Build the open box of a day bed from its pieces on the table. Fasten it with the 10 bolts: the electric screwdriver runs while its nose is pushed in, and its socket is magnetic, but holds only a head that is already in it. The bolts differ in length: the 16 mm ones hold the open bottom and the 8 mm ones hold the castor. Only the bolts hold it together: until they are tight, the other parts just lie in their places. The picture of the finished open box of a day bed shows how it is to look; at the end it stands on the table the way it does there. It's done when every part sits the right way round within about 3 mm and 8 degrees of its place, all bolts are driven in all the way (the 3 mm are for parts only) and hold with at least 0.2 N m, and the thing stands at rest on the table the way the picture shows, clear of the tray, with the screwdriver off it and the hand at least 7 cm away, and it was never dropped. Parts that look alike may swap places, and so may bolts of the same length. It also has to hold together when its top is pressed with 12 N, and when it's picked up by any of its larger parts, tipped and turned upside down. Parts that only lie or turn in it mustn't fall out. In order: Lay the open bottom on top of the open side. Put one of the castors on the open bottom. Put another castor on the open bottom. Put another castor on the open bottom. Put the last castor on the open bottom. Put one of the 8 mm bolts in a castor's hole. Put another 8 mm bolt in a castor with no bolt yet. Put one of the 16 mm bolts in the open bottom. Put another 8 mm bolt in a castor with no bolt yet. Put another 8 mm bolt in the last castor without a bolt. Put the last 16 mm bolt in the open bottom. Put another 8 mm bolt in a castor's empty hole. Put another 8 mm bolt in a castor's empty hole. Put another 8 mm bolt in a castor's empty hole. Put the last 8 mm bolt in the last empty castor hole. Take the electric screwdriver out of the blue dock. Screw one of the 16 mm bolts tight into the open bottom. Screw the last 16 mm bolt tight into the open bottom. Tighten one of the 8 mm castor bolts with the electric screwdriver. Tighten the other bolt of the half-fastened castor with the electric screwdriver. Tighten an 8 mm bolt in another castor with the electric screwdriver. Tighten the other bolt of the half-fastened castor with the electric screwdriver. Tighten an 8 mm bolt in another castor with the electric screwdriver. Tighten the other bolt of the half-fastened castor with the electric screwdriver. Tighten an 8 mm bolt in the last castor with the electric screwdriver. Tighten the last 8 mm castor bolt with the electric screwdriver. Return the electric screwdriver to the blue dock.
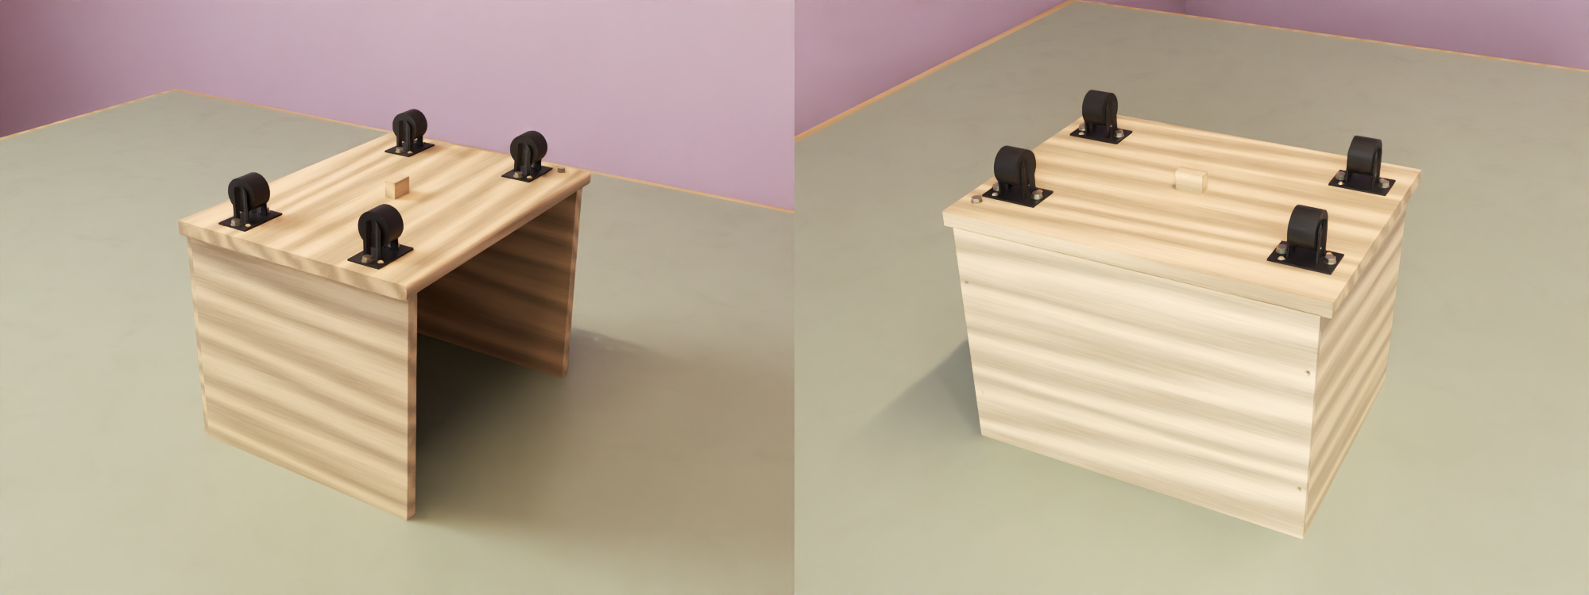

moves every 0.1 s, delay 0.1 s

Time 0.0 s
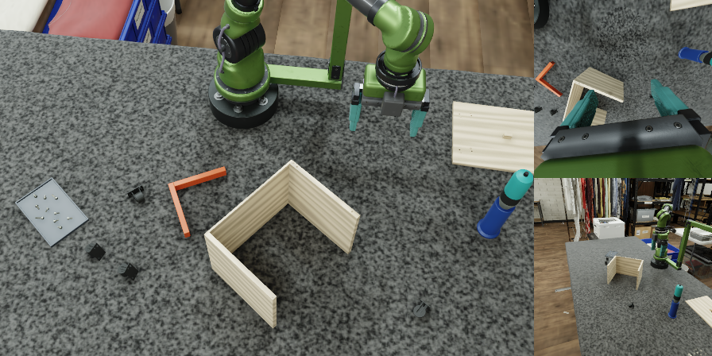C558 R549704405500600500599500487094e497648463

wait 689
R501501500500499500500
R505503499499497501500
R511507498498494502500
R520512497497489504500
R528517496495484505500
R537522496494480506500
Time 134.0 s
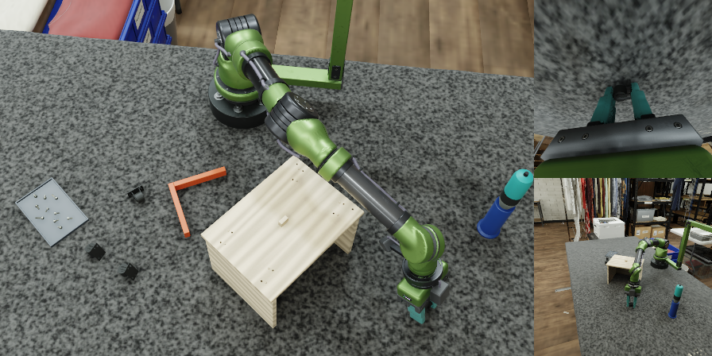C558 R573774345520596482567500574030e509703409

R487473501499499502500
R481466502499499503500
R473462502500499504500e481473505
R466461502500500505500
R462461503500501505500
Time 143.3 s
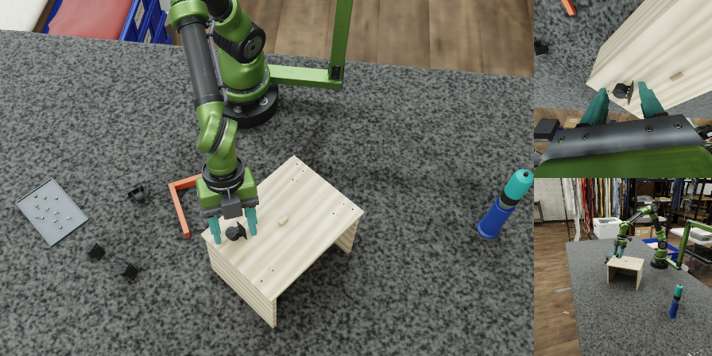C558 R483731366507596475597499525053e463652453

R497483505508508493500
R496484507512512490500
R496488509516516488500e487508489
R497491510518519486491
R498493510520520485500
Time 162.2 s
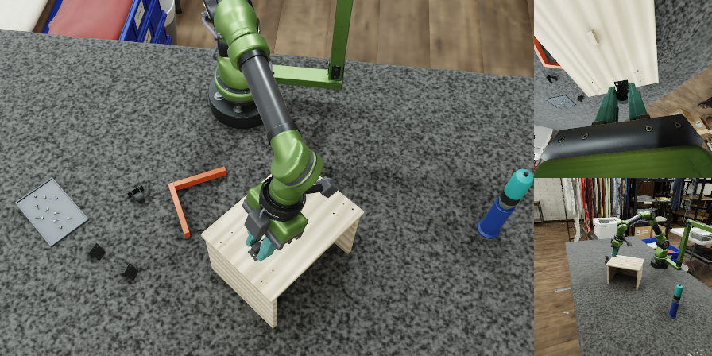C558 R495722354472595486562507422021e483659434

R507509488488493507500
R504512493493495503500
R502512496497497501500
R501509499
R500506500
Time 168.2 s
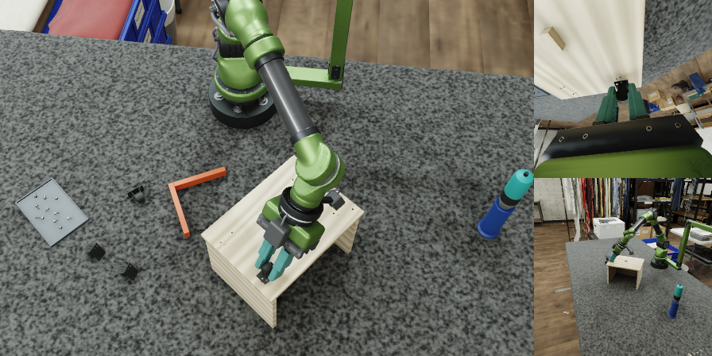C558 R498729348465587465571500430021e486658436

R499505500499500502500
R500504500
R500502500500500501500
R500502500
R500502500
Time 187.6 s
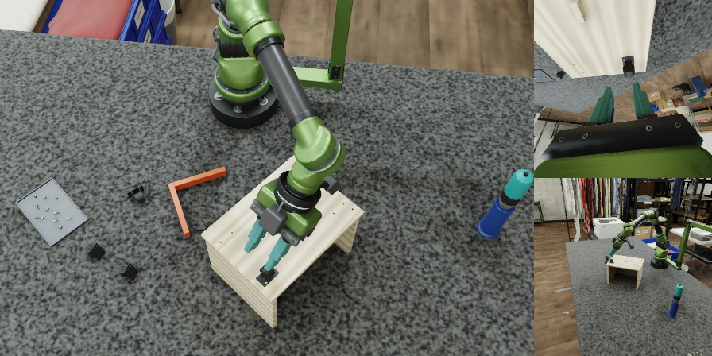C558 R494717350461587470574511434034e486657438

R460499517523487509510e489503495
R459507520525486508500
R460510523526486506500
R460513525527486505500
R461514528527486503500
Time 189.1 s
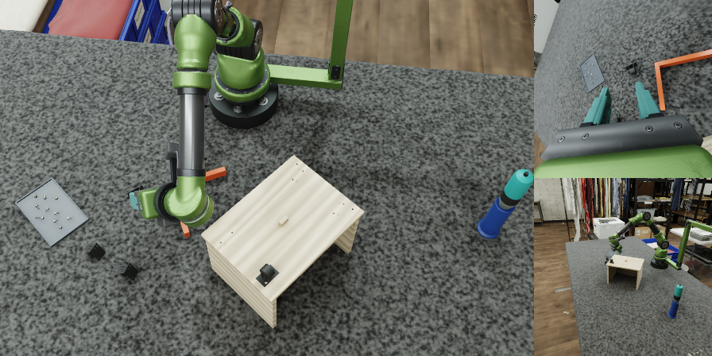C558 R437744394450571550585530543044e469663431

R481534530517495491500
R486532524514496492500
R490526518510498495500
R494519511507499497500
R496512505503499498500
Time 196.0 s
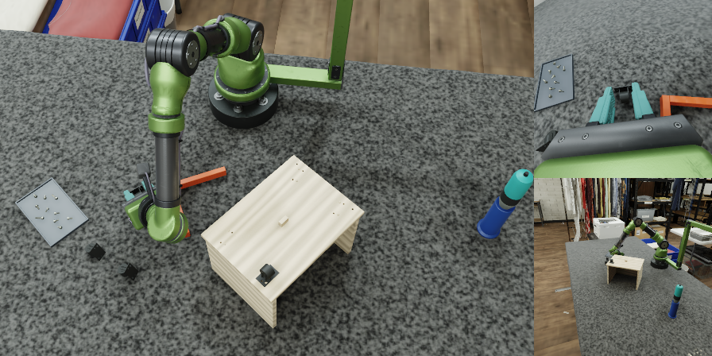C558 R426767410455559567583500556032e459675422

R499511501
R499508500
R499505500
hold
R500500500
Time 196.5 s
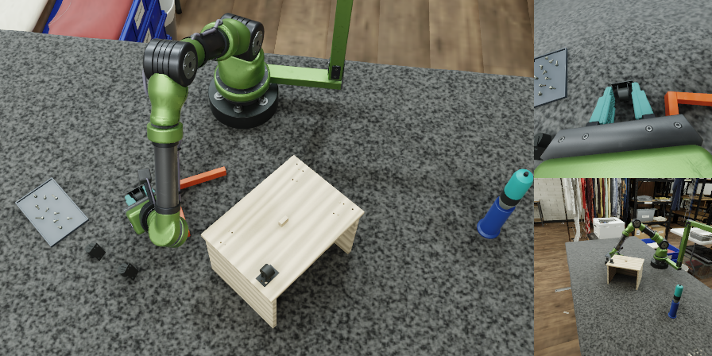C558 R425773411455559567583500556032e457678420

R500500500500500500468
hold
hold
hold
hold
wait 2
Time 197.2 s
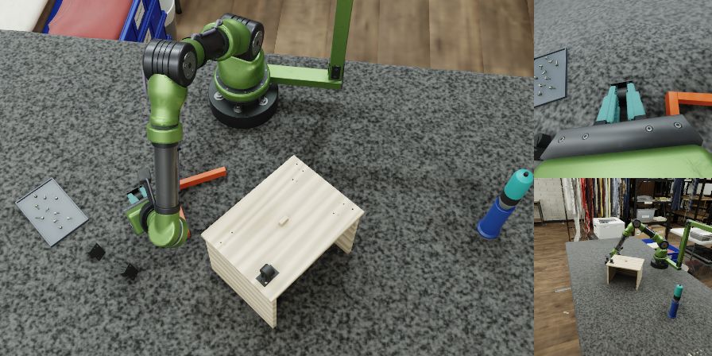C558 R425773411455559567583500556017e457679420

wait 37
R500498500
R501496500
R503492500500500499500
R506486499499500496500
R512480497497501491500
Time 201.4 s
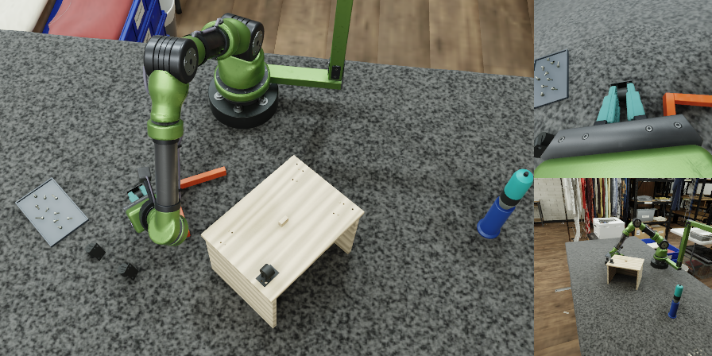C558 R426770411456560566583499556017e458677421

R520475495494502486500
R528471492491502481500
R534467489488502477500e497472534
R537465486486502475500
R539466481484501475500
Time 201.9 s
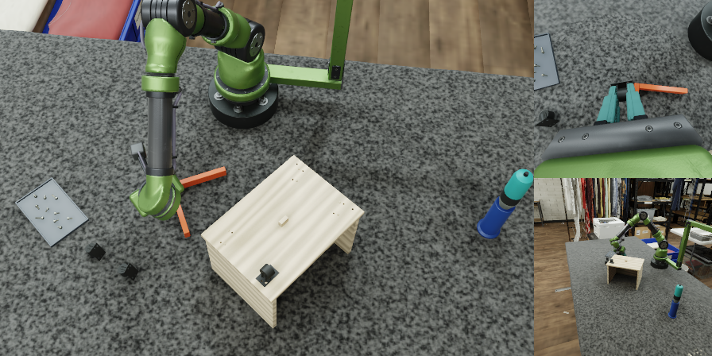C558 R440755406480581556581481556017e458664434

R539467477482500477500
R539466474480500478500
R538466470478501480500
R536466467477501482500
R534467465475501483500
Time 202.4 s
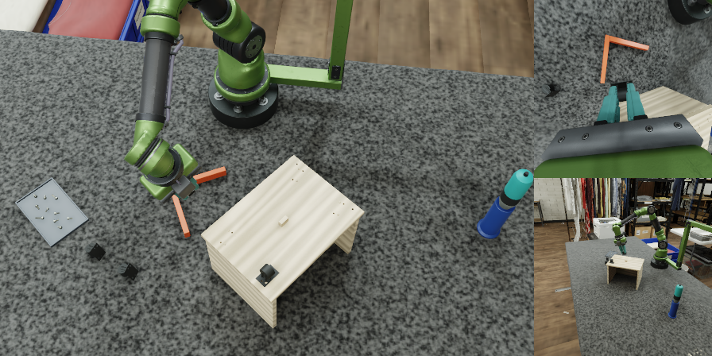C558 R460737393517596523571472565017e461654450

R532470462473501485500
R529475461473502488500
R523481462473503490500
R517488466475504491500
R512497473479504494500
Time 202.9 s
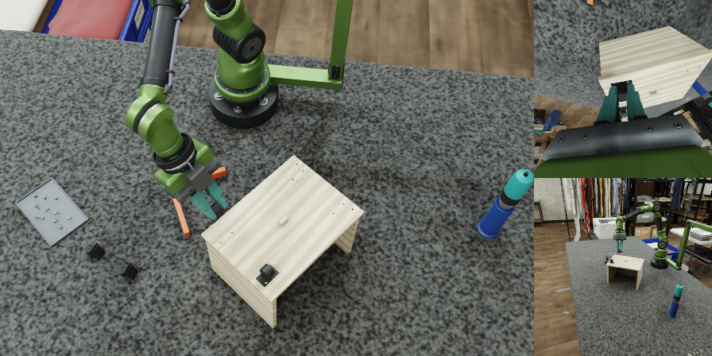C558 R476723373539589476568490572017e465649459

R507505482485503496500
R503511490491502498500
R500512496
R500510499
R501506499
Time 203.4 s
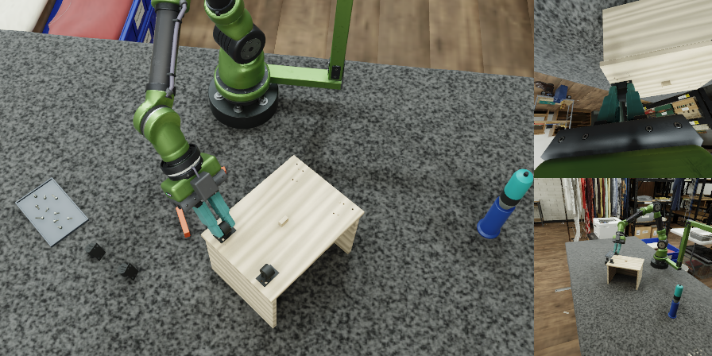C558 R478727366542581458571500571017e465649461

hold
hold
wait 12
R500500500499500500500
hold
hold
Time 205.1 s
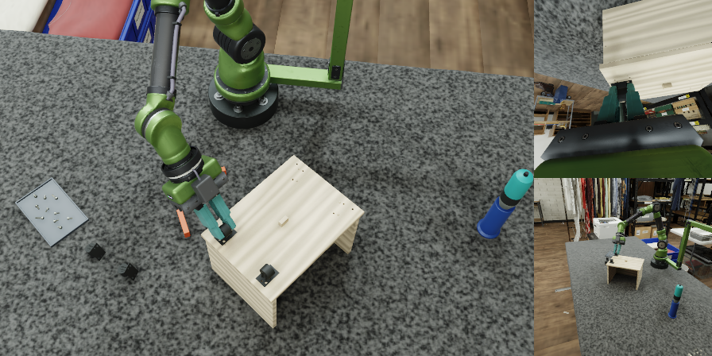C558 R479728366542581458571500571017e464649460

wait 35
R500501501
R501504501500501499500
R501505501499502498500
R500505501
R500503500
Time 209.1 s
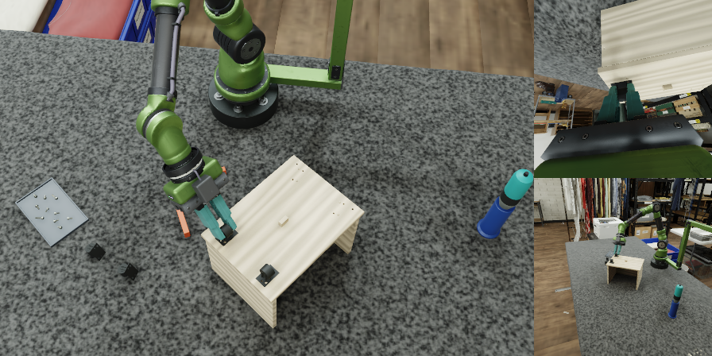C558 R479729366542579456572500569017e464649460

R500502500
R500502500
R499503500
hold
R500501500
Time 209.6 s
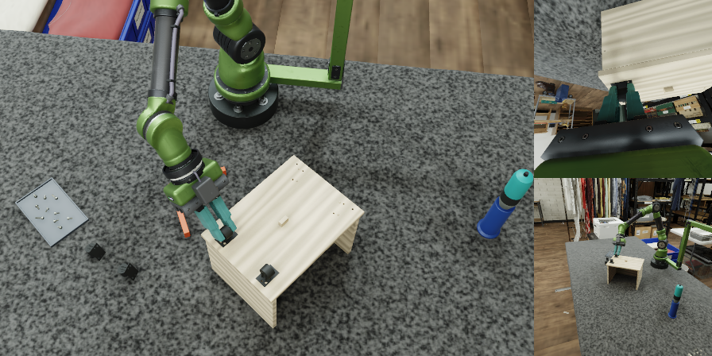C558 R479730366542579456572500569017e463649460

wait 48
R500500500500500500517
hold
hold
hold
hold
hold
hold
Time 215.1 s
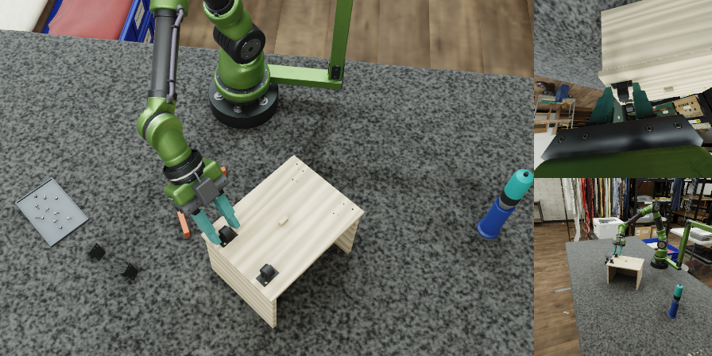C558 R479731366542579456572500569034e463650460

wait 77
R500498500
R500494500
R498488500
R495484499500499500500
R487483497499497499500
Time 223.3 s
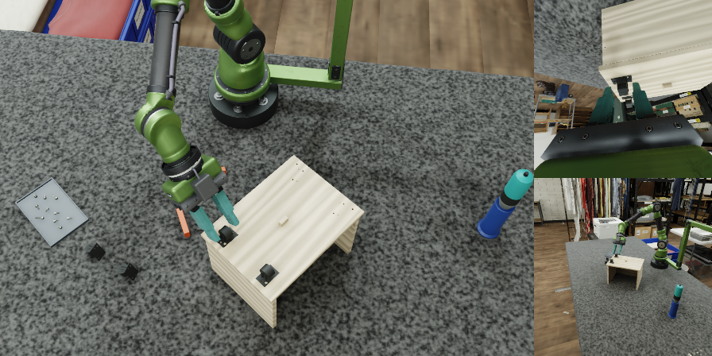C558 R478727366542579456572500570034e464649461

R480485494499495498500
R471492491498492497500
R464501488498490497510
R458511489497490496500
R455518491497490496500
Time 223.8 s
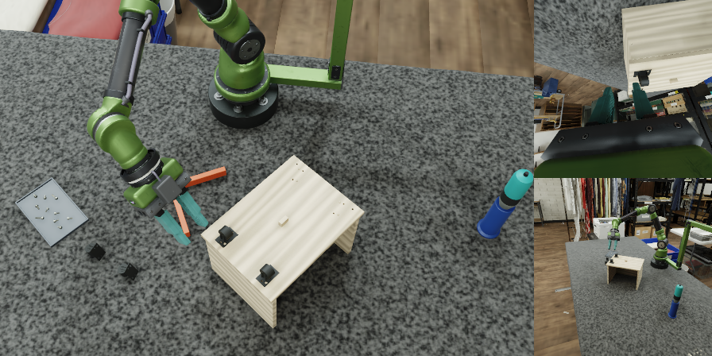C558 R464723362551576460562499579034e455653457

R454524495497490497500
R455527498497491497500
R458530501498492497500
R461533504498492497500
R465537507498492497500
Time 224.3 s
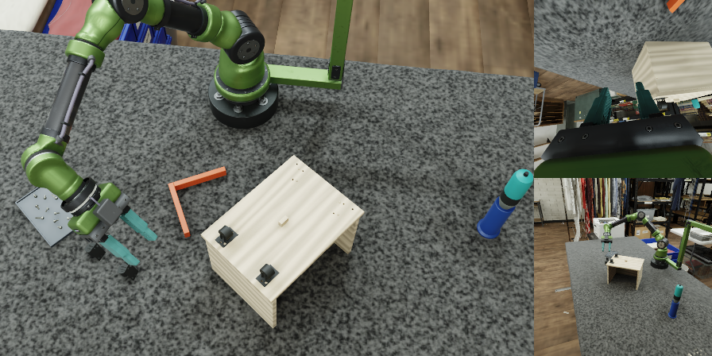C558 R440737360562571467547500588044e434670448

R468540510498492498500e479533490
R472539512499493498500
R476537511499495498500
R482533509499496499500
R489526507
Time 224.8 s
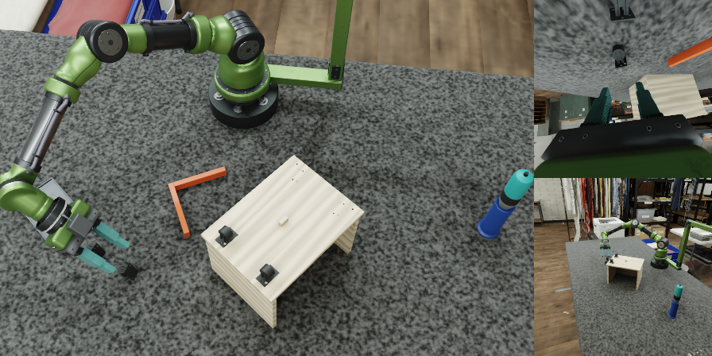C558 R424758366569567473536500593044e422688443

R495517504500499500500
R497511501
hold
R500501500
hold
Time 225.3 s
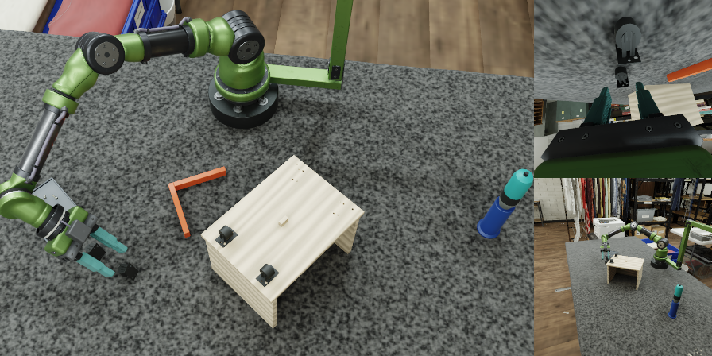C558 R422765367570567474534500594044e420695442

R500500500
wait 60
R500500500500500500492
R500502500
R501505499
R503511499
R505515499500500500496
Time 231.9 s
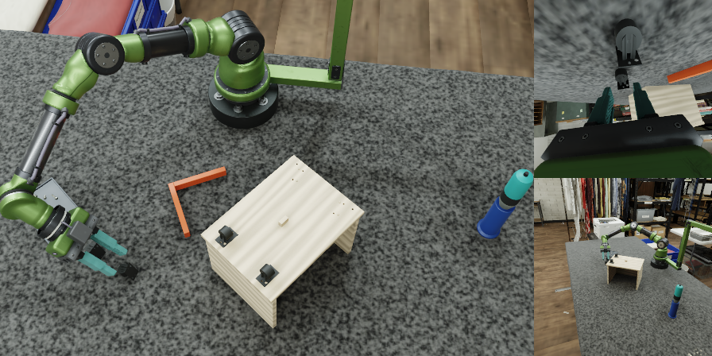C558 R422766367570567474534501594036e420695442

R505516499
R503514499
R502510499
R501506499
R500503500
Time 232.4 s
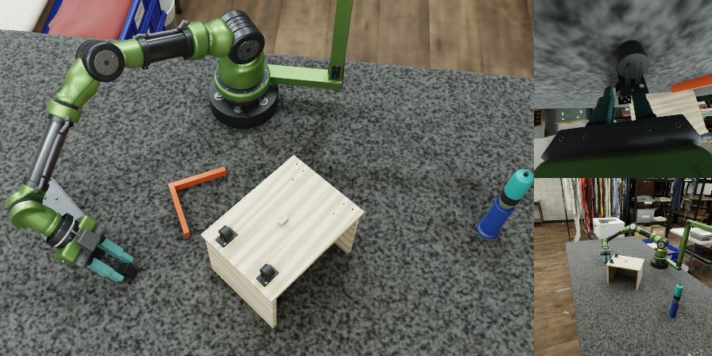C558 R424773367570567474534500594032e419699441

R500501500
hold
R500500500500500500468
hold
hold
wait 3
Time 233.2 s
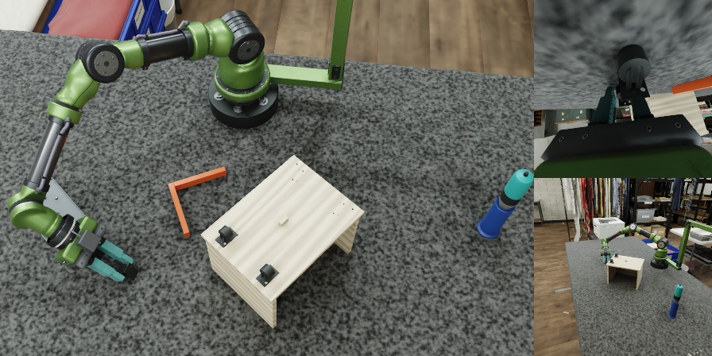C558 R424774367570567474534500594022e419699441

hold
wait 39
R500498500
R500495500
R504490501502501499500
R509484501505501499500
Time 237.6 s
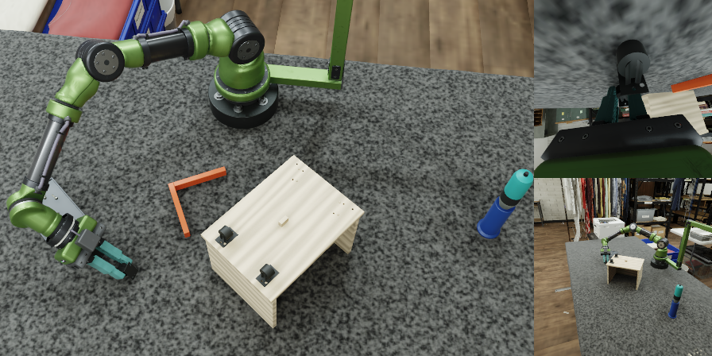C558 R424772367570567474534500594021e419699441

R517476502510501498500
R524469503515501497500
R532466505520502496500
R538464506524503496500
R541462508527505497500
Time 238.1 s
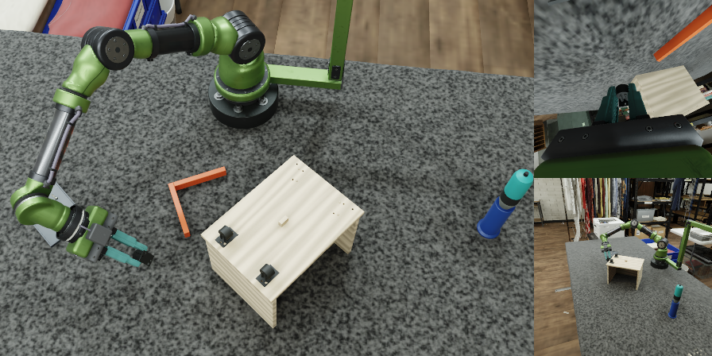C558 R437757368573568490537474589021e426688439

R542459509528505499500
R541458510529505500500
R539458511529506501500
R538461512529507503500
R537465513529508505500
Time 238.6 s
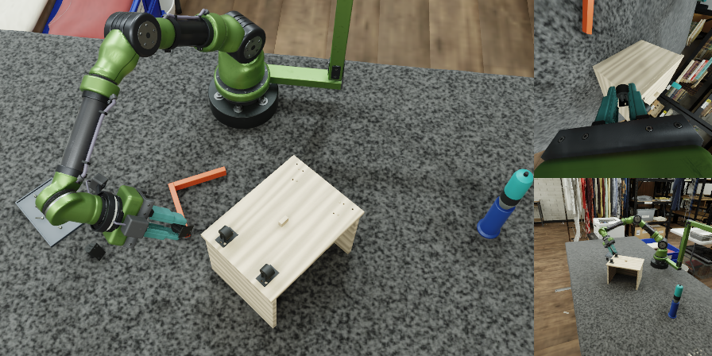C558 R459735374573566517546434560021e440675434

R536470513529509506500
R535476514528509508500
R534484515528509509500
R533491515528510510500
R531496516527510511500
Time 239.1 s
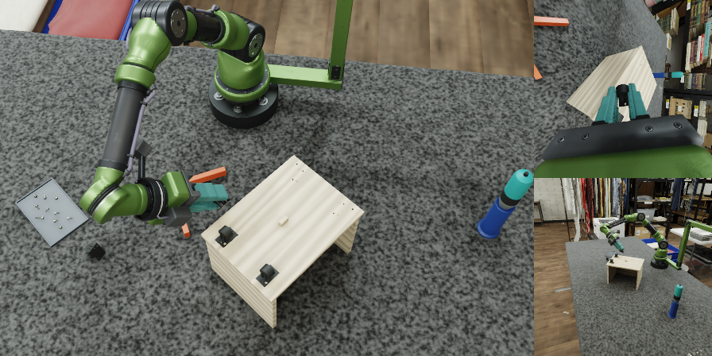C558 R478722381569561539563423511021e454668432

R530498517527510513500
R530498517526511514500
R531498515525512514500
R531497514525512515500
R531497514525512516500
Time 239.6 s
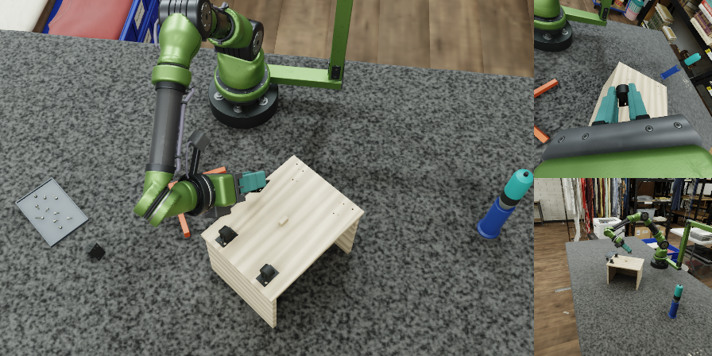C558 R495721390564555554576447463021e465664432

R530498515523512516500
R529499515522512515500
R525503513519511513500
R520508511516509511500
R513511507510506507500
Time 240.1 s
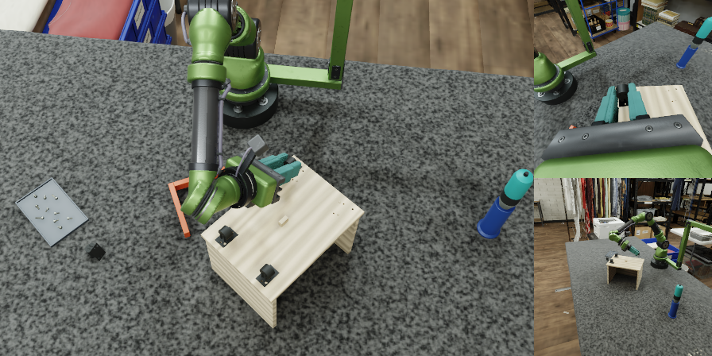C558 R510721398562549562574490433021e476661432

R507512504505503504500
R502511502502501502500
R501509501
hold
hold
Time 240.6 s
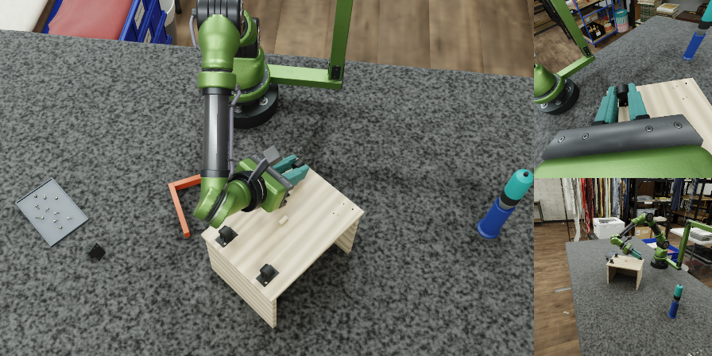C558 R513726399562547563571500430021e479662431

hold
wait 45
R500501500501501500500
R500504500502501500500
R499506500503501500500
R499506500
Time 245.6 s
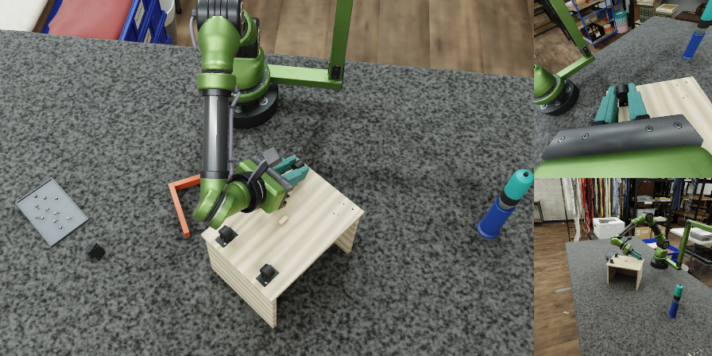C558 R513727399562547563571500429021e479662430

R500504500501500501500
R500503500
R500503500
hold
R499502500
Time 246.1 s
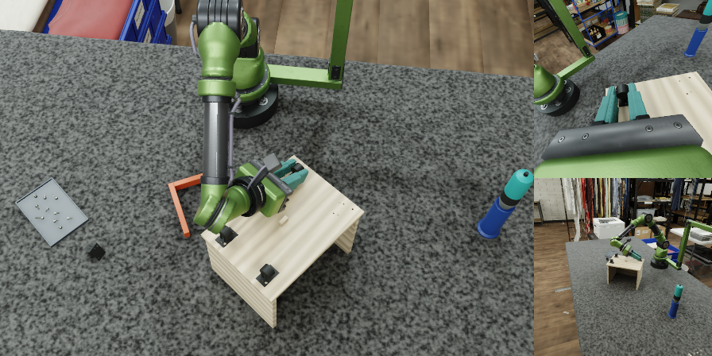C558 R512729399562546564571502429021e479663429

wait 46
R500501500500500500500
R500500501500500499500
R500500501501500499500
hold
hold
